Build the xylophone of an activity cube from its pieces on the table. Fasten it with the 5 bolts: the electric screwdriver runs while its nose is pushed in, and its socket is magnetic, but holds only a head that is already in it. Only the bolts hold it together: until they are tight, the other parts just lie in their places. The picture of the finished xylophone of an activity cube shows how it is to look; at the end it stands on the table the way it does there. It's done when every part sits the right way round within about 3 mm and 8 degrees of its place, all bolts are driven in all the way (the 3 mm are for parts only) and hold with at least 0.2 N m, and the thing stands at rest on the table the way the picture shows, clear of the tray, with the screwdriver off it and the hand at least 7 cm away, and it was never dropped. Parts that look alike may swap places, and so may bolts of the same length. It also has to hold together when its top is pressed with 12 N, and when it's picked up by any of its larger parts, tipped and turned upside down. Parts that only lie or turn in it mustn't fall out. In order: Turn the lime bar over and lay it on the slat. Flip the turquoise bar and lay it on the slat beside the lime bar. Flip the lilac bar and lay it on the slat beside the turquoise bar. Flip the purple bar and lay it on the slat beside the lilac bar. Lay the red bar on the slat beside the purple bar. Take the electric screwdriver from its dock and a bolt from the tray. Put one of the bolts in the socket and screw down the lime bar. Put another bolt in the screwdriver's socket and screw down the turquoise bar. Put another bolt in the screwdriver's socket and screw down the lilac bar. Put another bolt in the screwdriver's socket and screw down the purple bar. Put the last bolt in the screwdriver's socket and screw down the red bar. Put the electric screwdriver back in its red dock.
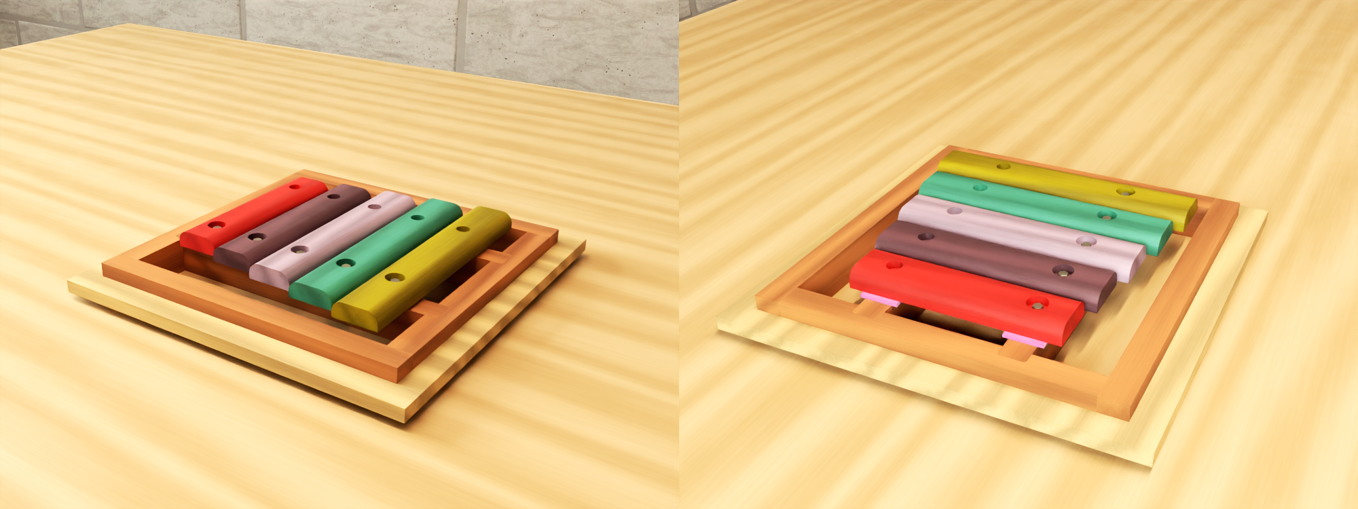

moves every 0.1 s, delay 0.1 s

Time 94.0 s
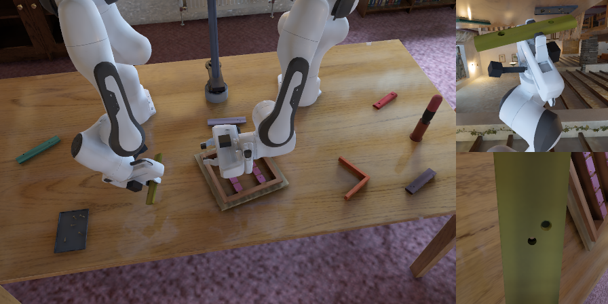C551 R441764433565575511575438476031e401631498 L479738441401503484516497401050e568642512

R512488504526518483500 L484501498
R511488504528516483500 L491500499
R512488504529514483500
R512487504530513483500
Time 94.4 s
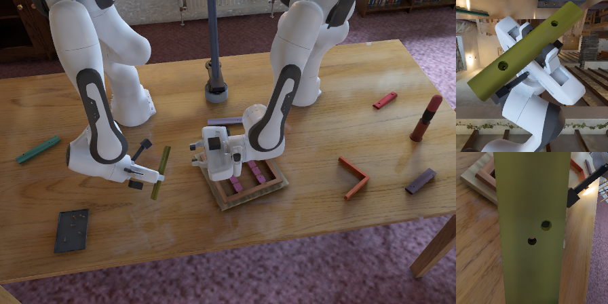C551 R447758434584552514547441435031e398633495 L472738440401500484516500401050e565645509

R513487504530511483500
R512487505531508484500
R511488505531506484500
R510489504527504486500
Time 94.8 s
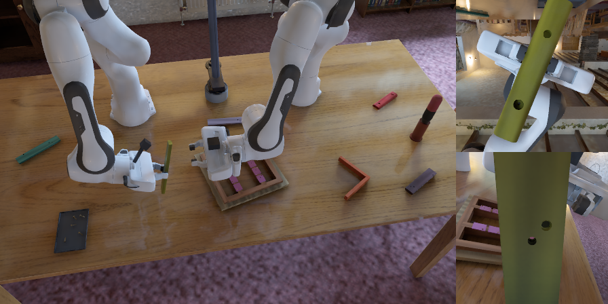C551 R452753436596525516523468408031e393637489 L471738441401500484516500401050e565645509

R509491503522503488500
R512491503516501491500
R517492504510500495500
R518493504504500498500
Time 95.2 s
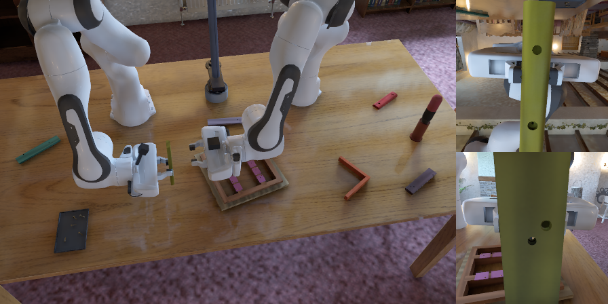C551 R457748437599502515516497401031e390641484 L471738441401500484516500401050e565645509

R516494504
R509497502
R504499501
hold
